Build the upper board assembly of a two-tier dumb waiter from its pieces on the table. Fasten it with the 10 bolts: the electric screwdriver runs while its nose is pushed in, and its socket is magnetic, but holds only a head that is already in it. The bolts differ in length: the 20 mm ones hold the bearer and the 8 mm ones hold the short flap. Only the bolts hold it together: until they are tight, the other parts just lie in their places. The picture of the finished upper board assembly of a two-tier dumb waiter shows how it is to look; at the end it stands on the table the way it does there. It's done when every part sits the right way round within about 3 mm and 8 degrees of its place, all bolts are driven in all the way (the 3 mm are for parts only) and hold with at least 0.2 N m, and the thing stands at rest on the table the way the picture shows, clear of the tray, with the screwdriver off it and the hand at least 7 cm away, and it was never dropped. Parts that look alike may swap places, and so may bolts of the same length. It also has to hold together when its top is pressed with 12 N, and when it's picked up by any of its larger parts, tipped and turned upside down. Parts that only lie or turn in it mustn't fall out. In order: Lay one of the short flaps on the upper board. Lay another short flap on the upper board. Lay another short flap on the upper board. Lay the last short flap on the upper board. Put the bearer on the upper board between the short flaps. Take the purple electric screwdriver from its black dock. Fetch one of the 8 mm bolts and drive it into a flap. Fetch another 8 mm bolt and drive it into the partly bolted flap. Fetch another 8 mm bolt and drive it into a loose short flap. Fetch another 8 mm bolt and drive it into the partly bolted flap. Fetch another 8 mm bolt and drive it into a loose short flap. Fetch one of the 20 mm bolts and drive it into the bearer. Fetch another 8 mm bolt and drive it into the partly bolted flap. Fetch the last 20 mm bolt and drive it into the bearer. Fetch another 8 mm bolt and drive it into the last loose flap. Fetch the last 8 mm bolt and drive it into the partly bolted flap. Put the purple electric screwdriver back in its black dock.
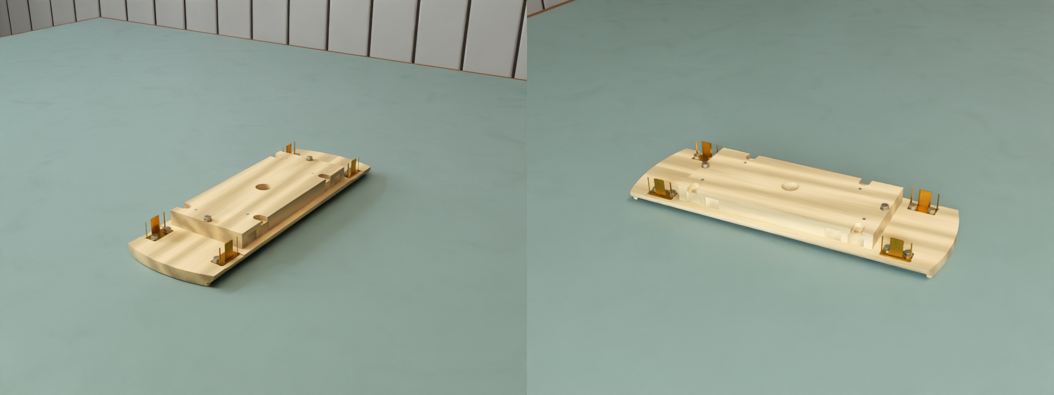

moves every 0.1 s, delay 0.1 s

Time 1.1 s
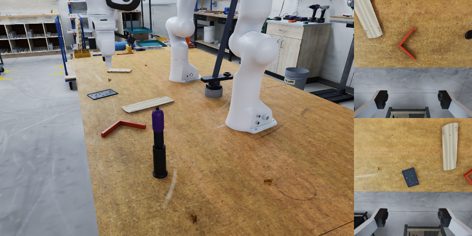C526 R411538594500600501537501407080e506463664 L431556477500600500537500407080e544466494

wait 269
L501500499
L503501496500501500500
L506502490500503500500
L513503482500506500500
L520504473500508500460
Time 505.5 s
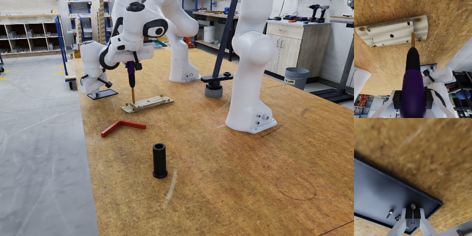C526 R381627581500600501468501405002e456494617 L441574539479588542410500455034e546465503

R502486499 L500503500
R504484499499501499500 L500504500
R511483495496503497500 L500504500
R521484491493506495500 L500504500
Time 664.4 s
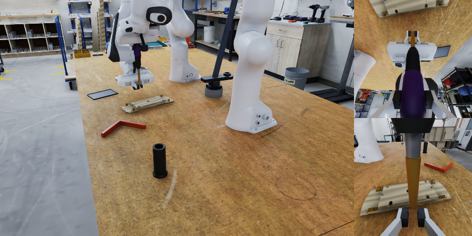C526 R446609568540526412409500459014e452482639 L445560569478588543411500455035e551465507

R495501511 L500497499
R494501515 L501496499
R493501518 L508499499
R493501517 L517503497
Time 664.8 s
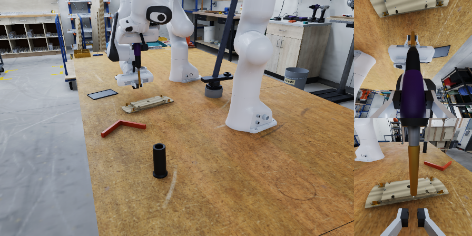C526 R443609573540526412409501459014e452482641 L446559568478588543411500455035e553464507

R494501513 L527507495
R497500508 L534510492
R498500504 L540513490
L545516489
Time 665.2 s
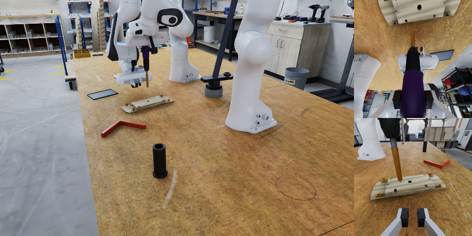C526 R442610578539526412409501459014e451482643 L460564565478587543411500455035e564463507

L547517489
L546517490
R500500500 L538515492
L529512494
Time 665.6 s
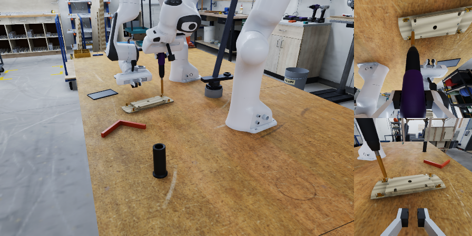C526 R442610578540526412409501459014e451482643 L479571560477587543411499455035e578464504

L518508496
L510505498
hold
hold
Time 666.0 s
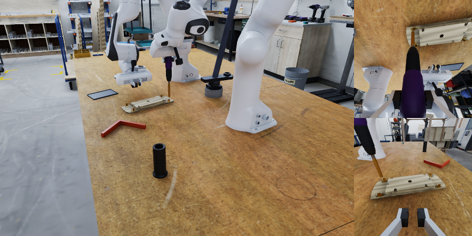C526 R442610578540526412409501459014e451482643 L484574559478588543411500455035e581464503

hold
hold
hold
hold
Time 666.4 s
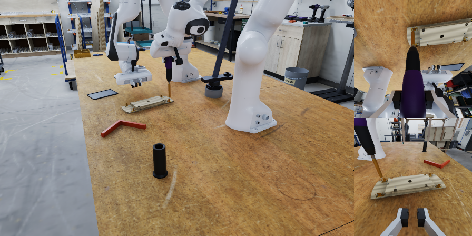C526 R442610578540526412409501459014e451482643 L484574559478588543411500455035e581464503

hold
hold
hold
hold
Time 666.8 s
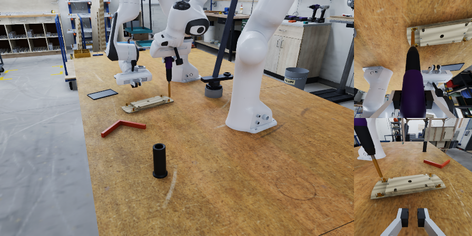C526 R442610578540526412409501459014e451482643 L484574559478588543411500455035e581464503

hold
hold
hold
hold
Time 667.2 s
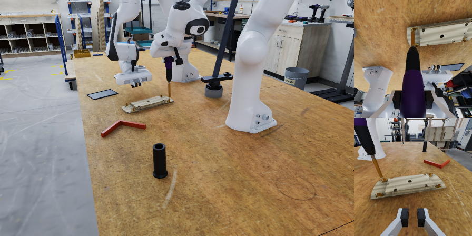C526 R442610578540526412409501459014e451482643 L484574559478588543411500455035e581464503

hold
hold
hold
hold
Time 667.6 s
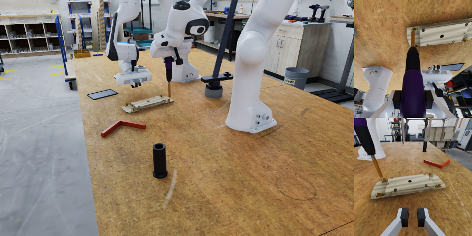C526 R442610578540526412409501459014e451482643 L484574559478588543411500455035e581464503

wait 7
L500500501
L500503501
L500505502
L500506502
L499505502
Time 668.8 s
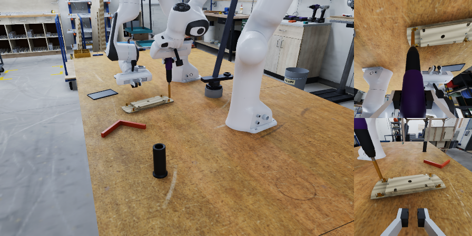C526 R442610578540526412409501459014e451482643 L484576560478588543411500455035e578464504

L500505500
L500503500
L500502499
hold
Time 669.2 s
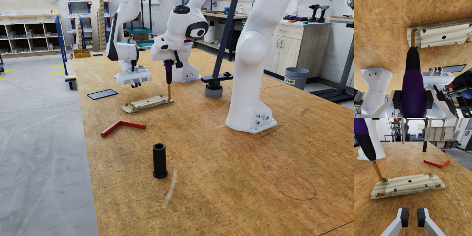C526 R442610578540526412409501459014e451482643 L484578560478588543411500455035e575464505

L500500499
L500500499
hold
L501500500
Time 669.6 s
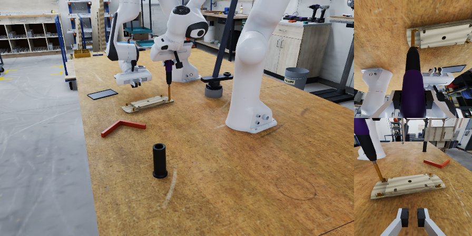C526 R442610578540526412409501459014e451482643 L484578560478588543411500455035e575464505

L501500501
L501500502
L499500502
L497500501
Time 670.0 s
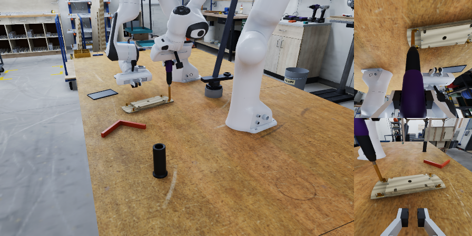C526 R442610578540526412409501459014e451482643 L484578560478588543411500455035e575464505

L498499499
L500499498
L501499499
L501500500
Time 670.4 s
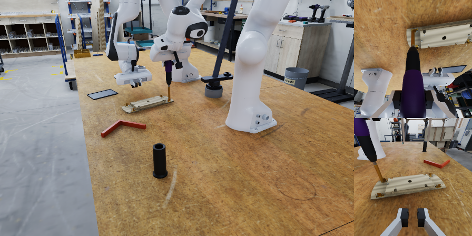C526 R442610578540526412409501459014e451482643 L483578560478588543411500455035e574464505

hold
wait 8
L500500500
L500501501
hold
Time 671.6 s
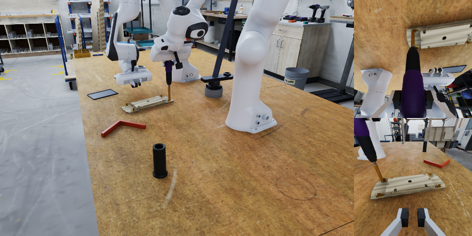C526 R442610578540526412409501459014e451482643 L484579560478588543411500455035e574464505

L500500500
L500500498
L501500498
hold
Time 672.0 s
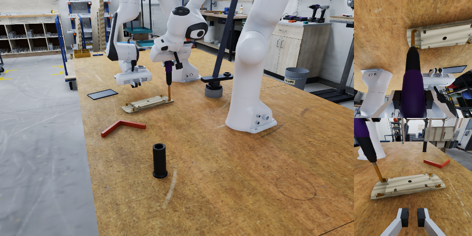C526 R442610578540526412409501459014e451482643 L484579560479588543411500455035e574464505

L502501500
L502501501
L502501501
L501501501
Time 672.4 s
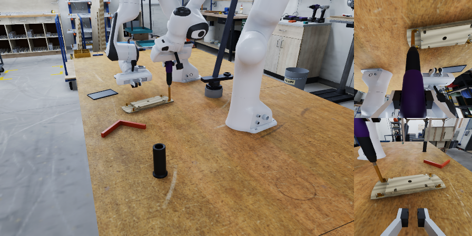C526 R442610578540526412409501459014e451482643 L484579560478588543411499455035e574464505

L500501501
L499501502
L498501501
hold
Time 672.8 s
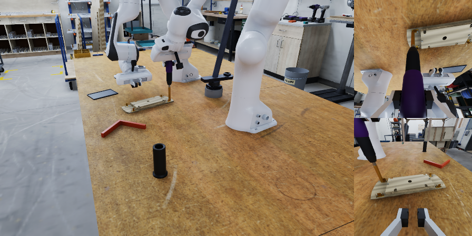C526 R442610578540526412409501459014e451482643 L484579561478588542411499455035e574464505

hold
L500500499
hold
hold
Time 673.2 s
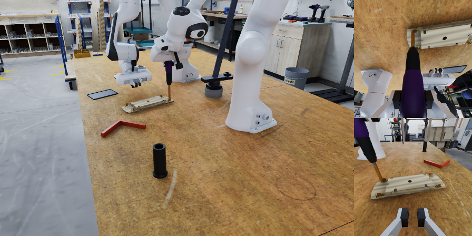C526 R442610578540526412409501459014e451482643 L484579560478588543411500455035e574464505

hold
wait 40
R502500499
R505501496501500500500 L501501501
R511502490503499502500
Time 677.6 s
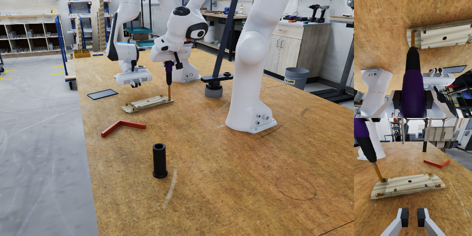C526 R442610577539526412409501459014e451482642 L484579560478588543411500455035e574464505

R519504482506497504500 L500502501
R527505475509496505486
R535506470511495506500 L500503501
R538507468512494507500 L500504501
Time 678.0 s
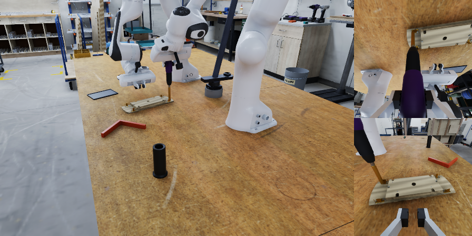C526 R451612569542537417411500455014e458480636 L484579561478588542411500455035e573464505

R535509468512494507500 L500504500
R529511473510495505500
R521512480507497504500
R512511488504498503500
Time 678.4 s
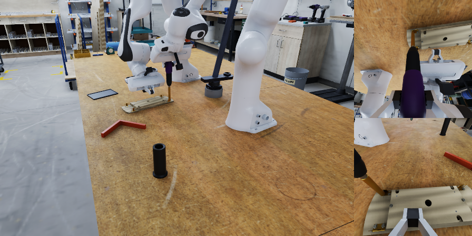C526 R465616556545552427415500448000e463481628 L484580561478588542411500455035e573463505

R505510494 L501503500
R501508498
R500506500 L500503500
R500503500
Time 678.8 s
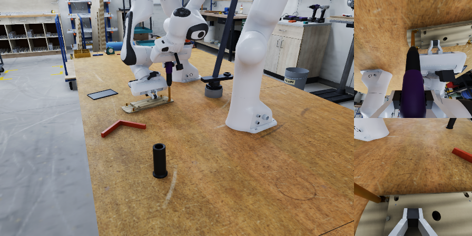C526 R467620553544555429415500447000e462483625 L484580560478588543411499455035e572463505

L500503500
hold
R500503501 L500503500
hold
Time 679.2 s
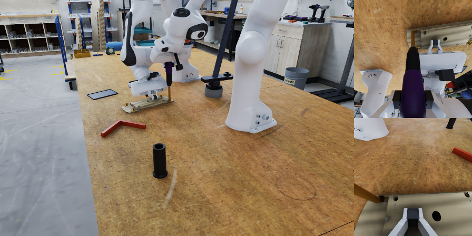C526 R467620553544555429415499447000e462483625 L484580560478588543411500455035e572463505

L500503500
hold
L500504501
hold
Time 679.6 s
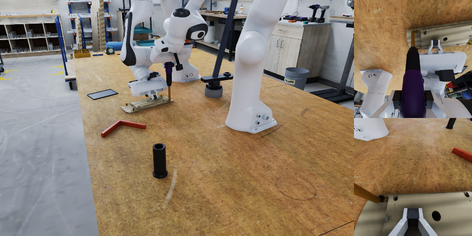C526 R466620553544555429415499447000e462483625 L484580560478588543411500455035e572463505

hold
hold
hold
L500503500
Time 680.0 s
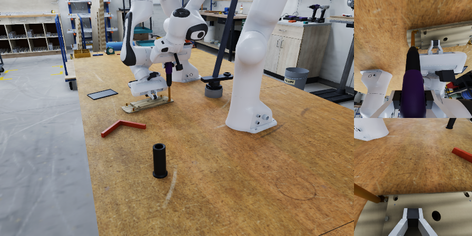C526 R466620553544555429415499447000e462483625 L484581560478588543411500455035e572463506

hold
hold
hold
hold
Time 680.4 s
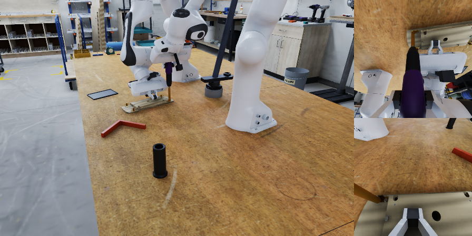C526 R466620553544555429415499447000e462483625 L484581560478588543411500455035e571463506

hold
L500503500
hold
hold
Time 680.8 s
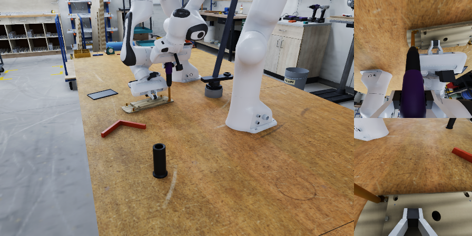C526 R466620553544555429415499447000e462483625 L484581560479588543411500455035e571463506

hold
hold
hold
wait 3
L500501500
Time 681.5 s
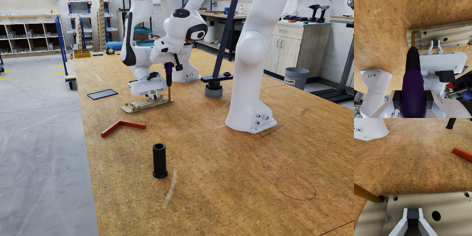C526 R466620553544555429415499447000e462483625 L484581560479588543411500455035e571463506

L500499500
L501498500
L501499500
L500500500
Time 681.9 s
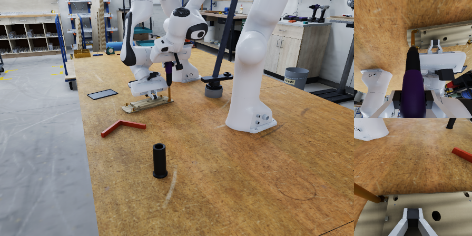C526 R466620553544555429415499447000e462483625 L484580560478588543411500455035e573463505

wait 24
L500500500
hold
hold
hold
hold
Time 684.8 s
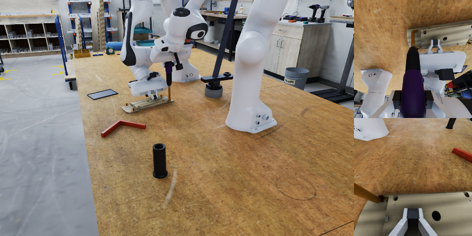C526 R466620553544555429415499447000e462483625 L484580560478588543411500455035e573463505

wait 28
L500500501
L500499501
L500497500
L500493500
R501502500 L499488499
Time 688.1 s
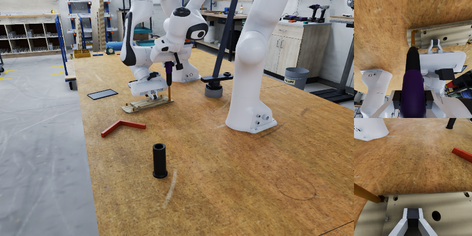C526 R466620553544555429415499447000e462483625 L484579560478588543411500455035e574464505

R501500501 L499485496
R501496501 L497484489
R499491501 L495484481
R496488505 L493487470
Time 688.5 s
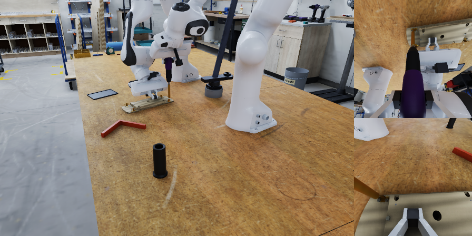C526 R467619554544555429415500447000e463482626 L483573557479588543411500455035e582465503

R492487511501501500500 L492489460
R486486520 L493489453e521506499
R481486527501501501540 L494488450
R477486533502501501540 L493488448
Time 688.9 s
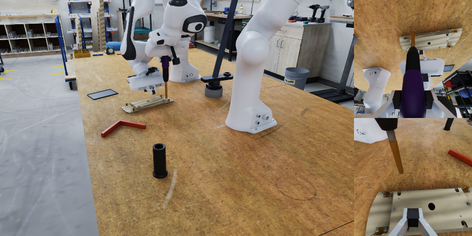C526 R462613560543556429415500448000e467476633 L480568540479588543410500456035e591467501

R477485535502501501540 L493490446
R477485537502501501540 L496490447500500500500
R477485538502501501535 L499490449
R476485537502502501500 L499490453
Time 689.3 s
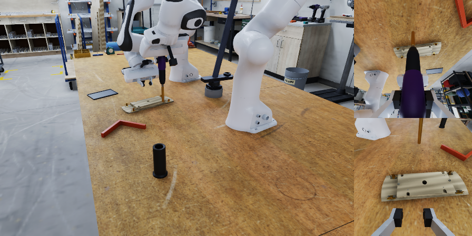C526 R453607576540559430413500450047e473470643 L477564517479587544410500456035e595468502

R475484536502502501500 L498491454
R474483536502501501500 L497489452
R472484537502501501500 L497488448e489496504
R473486537502501501500 L497490445500499500500
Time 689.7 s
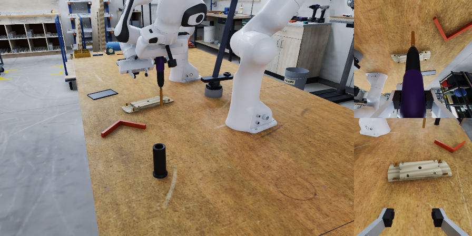C526 R442599592538562431412500452060e479466653 L477560496479588543410500456035e593468503

R474487537502502501500 L496492444
R477488533502501501500 L495492445
R481490527502501500500 L495492446
R487493518 L498493447
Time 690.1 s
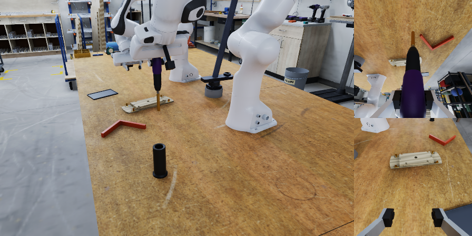C526 R432594607535564432411500454060e482465658 L475556472478587544410500455035e584465500

R492495510 L501493447
R497498504 L502494447
L502496448
L503497449
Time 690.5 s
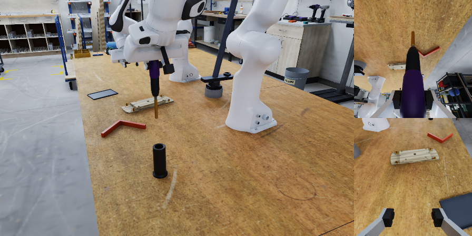C526 R429592611535564432411500455060e482465659 L475554450478587543410500455035e574463494

L504497449500500501500
L506497448
L508497449
L509496455
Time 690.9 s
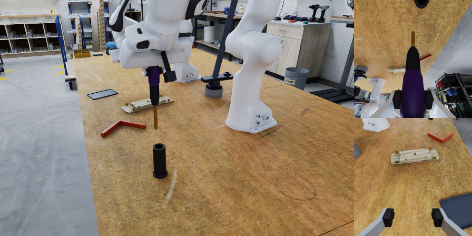C526 R429592610535564432411500455060e482465659 L478552425478587544410500456035e563463487

L509496463
L505497475
L502498485
L500499494
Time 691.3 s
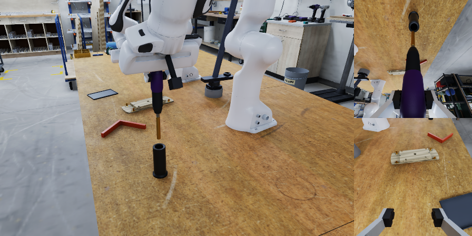C526 R429592610535564432411500455060e482465659 L480551413478587544410500456035e557465482

R500500500500500501500
hold
hold
hold
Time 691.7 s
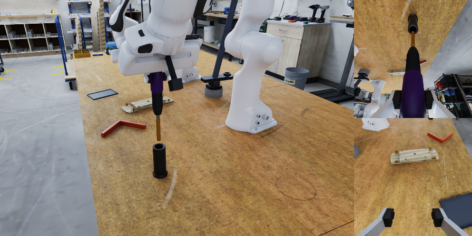C526 R429592610534565432411500455060e483465659 L480551413478587544410500455035e557465482

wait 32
L500500500
L500501500
L500504499
L501507499
L501511500
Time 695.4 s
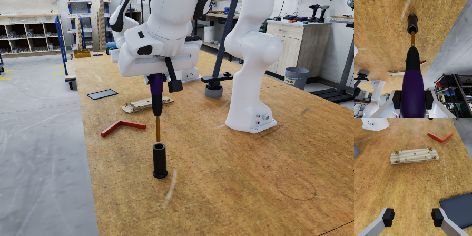C526 R429592610534565432411500455060e483465659 L480553412478587544410500455035e556465482

L501516501
L501521501
L500525500
L499527500
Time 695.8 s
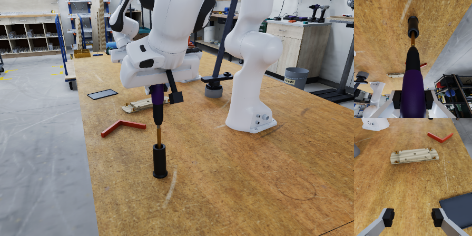C526 R429592610534565432411500455060e483465659 L480562412478587544410499456035e553466480

L499527500
L499524499
L500521500
L500518500
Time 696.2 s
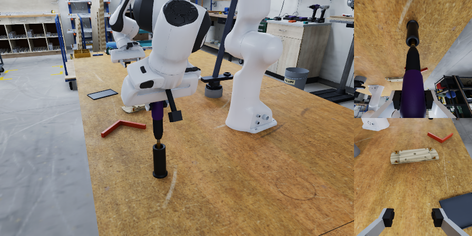C526 R429592610534565432411500455060e483464659 L480573413478587544410500456035e548467477

L500513500
L501510500
L500507500
L500507500
